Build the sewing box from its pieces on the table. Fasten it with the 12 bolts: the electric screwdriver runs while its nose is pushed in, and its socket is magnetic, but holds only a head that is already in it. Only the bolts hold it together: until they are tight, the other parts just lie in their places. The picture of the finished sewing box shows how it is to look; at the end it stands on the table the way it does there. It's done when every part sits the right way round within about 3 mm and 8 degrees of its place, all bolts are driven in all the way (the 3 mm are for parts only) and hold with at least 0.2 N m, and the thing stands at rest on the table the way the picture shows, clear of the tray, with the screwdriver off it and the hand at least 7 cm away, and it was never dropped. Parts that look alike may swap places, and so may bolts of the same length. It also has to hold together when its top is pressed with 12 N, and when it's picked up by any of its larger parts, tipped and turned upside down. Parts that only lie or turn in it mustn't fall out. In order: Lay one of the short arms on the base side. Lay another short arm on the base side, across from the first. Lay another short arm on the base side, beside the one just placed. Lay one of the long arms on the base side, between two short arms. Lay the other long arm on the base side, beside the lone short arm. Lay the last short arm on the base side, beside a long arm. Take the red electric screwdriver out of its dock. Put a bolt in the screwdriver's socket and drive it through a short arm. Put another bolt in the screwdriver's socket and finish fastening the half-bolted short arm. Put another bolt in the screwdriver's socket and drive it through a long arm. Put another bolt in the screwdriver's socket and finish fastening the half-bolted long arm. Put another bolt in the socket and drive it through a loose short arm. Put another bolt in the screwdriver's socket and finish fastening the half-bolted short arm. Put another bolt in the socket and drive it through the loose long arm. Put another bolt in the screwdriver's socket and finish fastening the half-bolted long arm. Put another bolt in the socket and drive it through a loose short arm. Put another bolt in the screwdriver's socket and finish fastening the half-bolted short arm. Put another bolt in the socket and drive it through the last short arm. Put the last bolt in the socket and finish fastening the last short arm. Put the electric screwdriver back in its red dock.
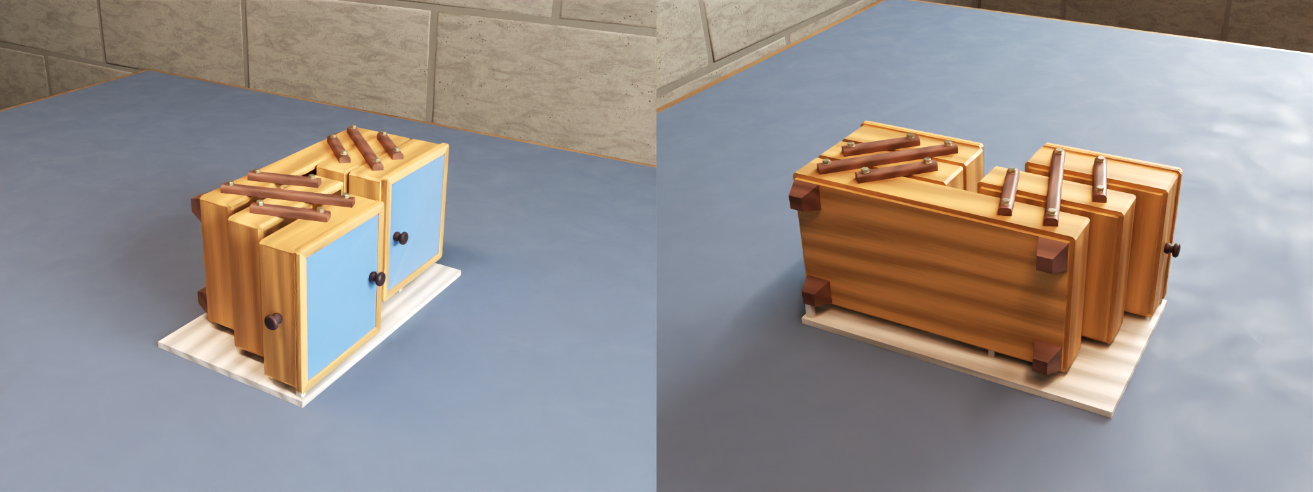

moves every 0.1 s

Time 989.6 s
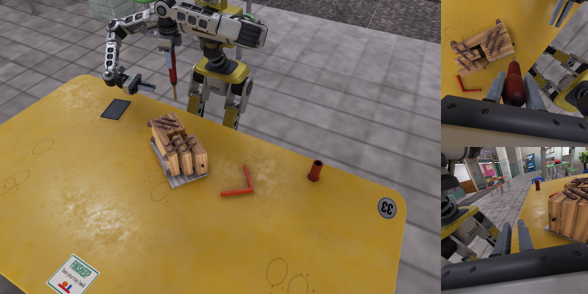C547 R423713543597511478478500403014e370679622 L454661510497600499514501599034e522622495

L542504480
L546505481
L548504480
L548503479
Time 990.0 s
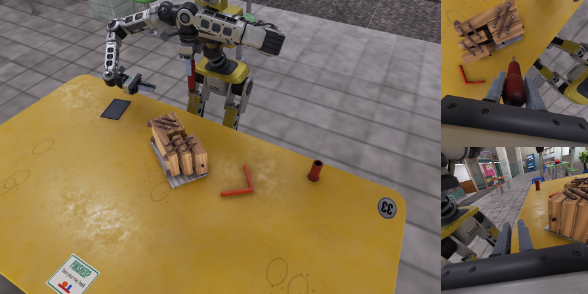C547 R423713543597511478478500403014e370679622 L474664501497600499514501599034e542627491

L547503479e547511503
L546504480
L546503480
L546504480
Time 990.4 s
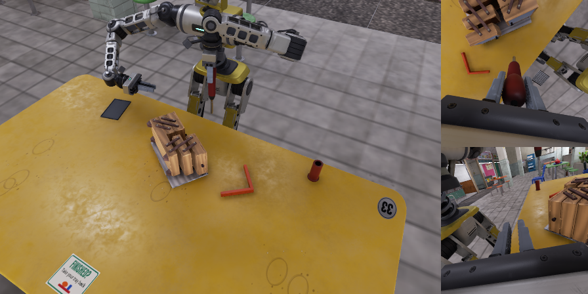C547 R423713543597511478478500403014e370679622 L494666492497600500514501599034e562633493

L547502479
L547500479
L547499479e535512518
L548500479
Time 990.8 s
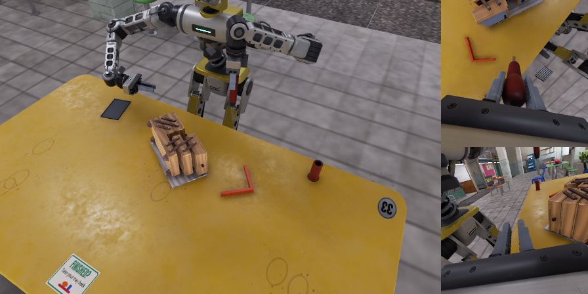C547 R423713543597511478478501403014e370680622 L514666483497600500514501599034e578639499

L548501479
L548502479
L547503478
L546503478e520508517
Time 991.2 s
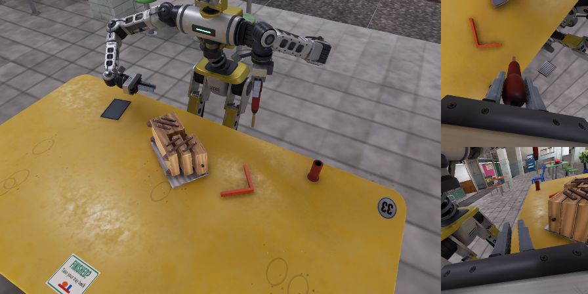C547 R423713543597511478478500403014e370680622 L535668474497600500514500599034e589646507

L547503478
L548503479e516502518
L548504479
L547503478
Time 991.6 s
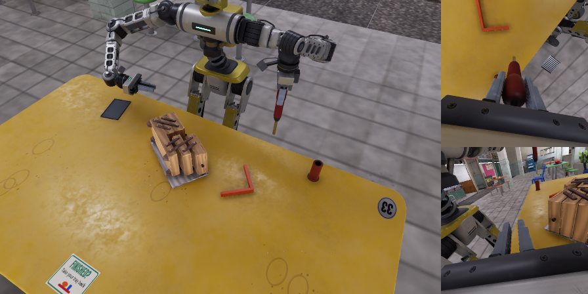C547 R423713543597511478478500403014e370678622 L555670465497600500514500599034e596647514

L546505478e506502509
Re499503501 L546505478
L546506477e501501503
L547507477
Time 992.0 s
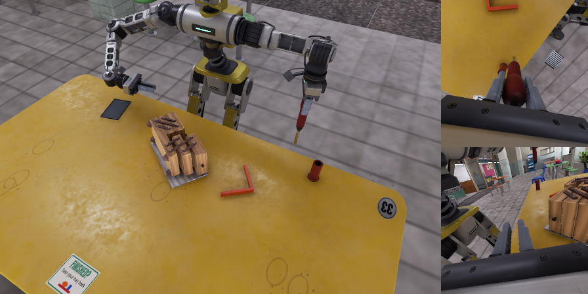C547 R423713543597511478478501403014e370679622 L576673455497600501514500599034e598649516

L547506476
L547508478
L540506480
L531506484
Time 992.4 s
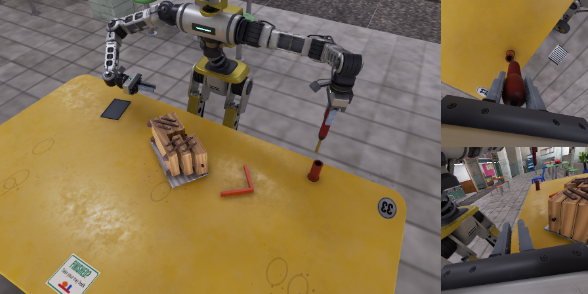C547 R423713543597511478478500403014e370679622 L594677447497600501514499599034e597647514

L519505489
L509504494
L502501497
hold
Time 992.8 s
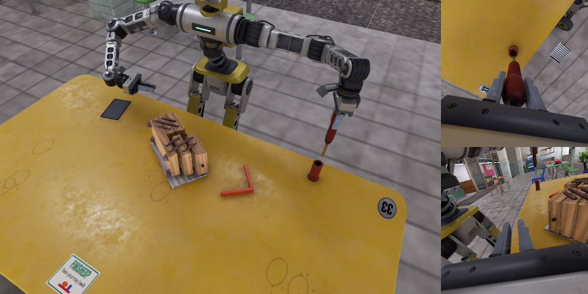C547 R423713543597511478478500403014e370679622 L598679445498600501514500599034e595647513

hold
hold
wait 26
L500500500
L499502501
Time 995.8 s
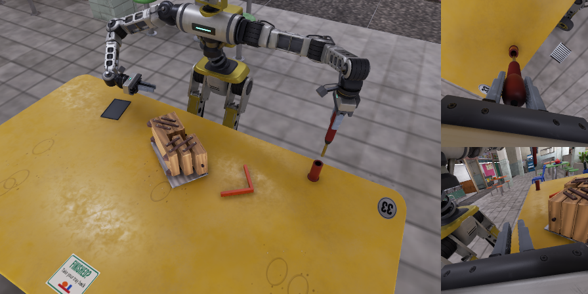C547 R423713543597511478478500403014e370679622 L598679445498600501514500599034e595647512

L498506501
L497512500
L497518498
L498522499
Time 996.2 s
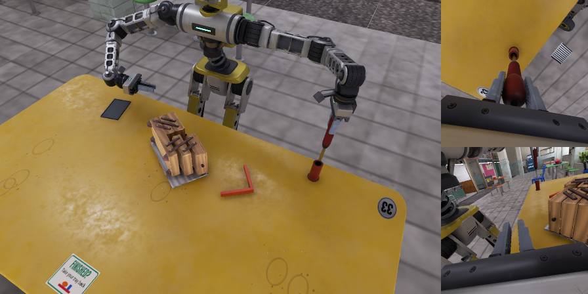C547 R423713543597511478478500403014e370679622 L597685444498600500514500599034e596648513

L499523499
L499524500
L500525501
L500524501
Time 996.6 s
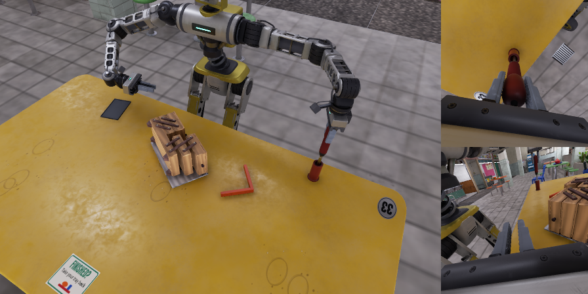C547 R423713543597511478478500403014e370679622 L597696445498600501514500599034e598651515

L500523500
L500523500
L499522501
L499517501
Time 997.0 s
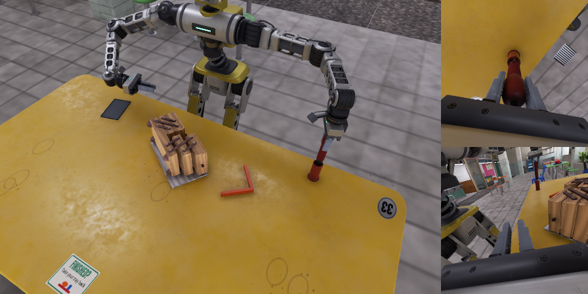C547 R423713543597511478478500403014e370679622 L597706445498600501514500599034e598653516

L499512500
L500508499
L500505500
L500503500
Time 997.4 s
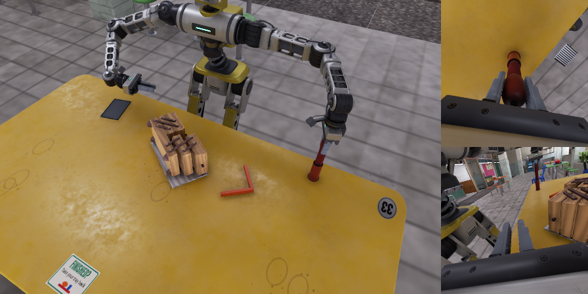C547 R423713543597511478478500403014e370679622 L596710444498600500514500599034e598653516

hold
L501501500
hold
hold
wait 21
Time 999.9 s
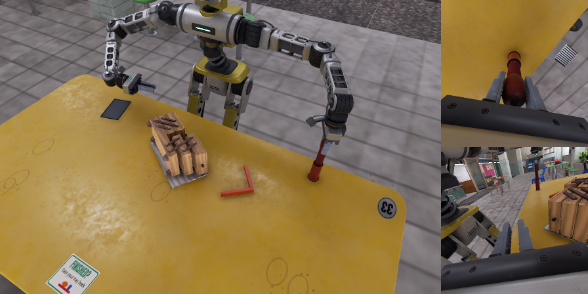C547 R423713543597511478478500403014e370679622 L597710444497600500514500599034e598653516

hold
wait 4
L501502500500500500521
hold
L500501500
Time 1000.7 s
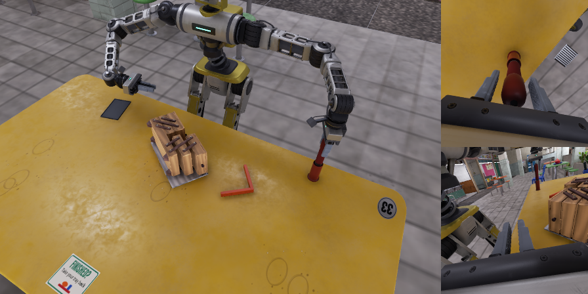C547 R423713543597511478478500403014e370679622 L597711445497600500514500599055e598654516

hold
hold
hold
L499499500
L499496500
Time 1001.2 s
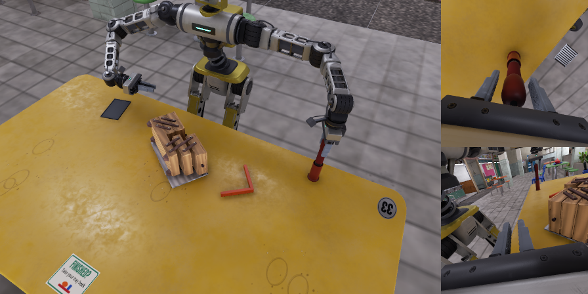C547 R423713543597511478478500403014e370679622 L597710445497600500514500599055e598654516

L499492499
L500484499
L500476499
L500471500
